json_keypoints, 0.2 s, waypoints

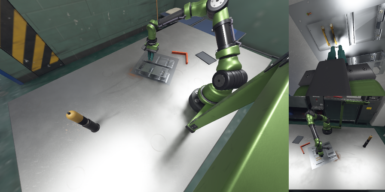R 487 -16 39, -1 -1 -100, -92 -38 1, 11. Camera 31 455 531, 39 -35 -85, -66 -75 0
{"arm": {"points": [487.9, -14.9, 159.0, 501.7, -9.5, 38.9, 472.7, -21.6, 39.1]}}

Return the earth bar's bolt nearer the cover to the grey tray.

{"arm": {"points": [482.2, -23.0, 169.0, 495.3, -17.5, 49.0, 468.7, -28.5, 49.0]}}
